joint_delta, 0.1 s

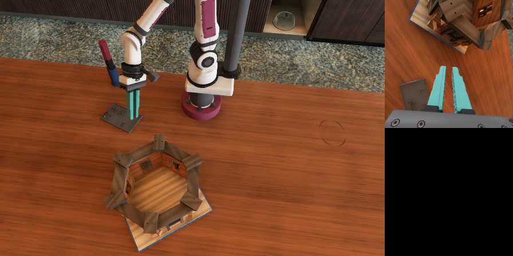R joints 64 -4 140 35 43 9, 222 -213 200, 50 -4 -86, 74 -49 45, 12. Camera 707 46 936, -53 -6 -85, -12 99 0

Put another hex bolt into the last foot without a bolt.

R590555497573526424500
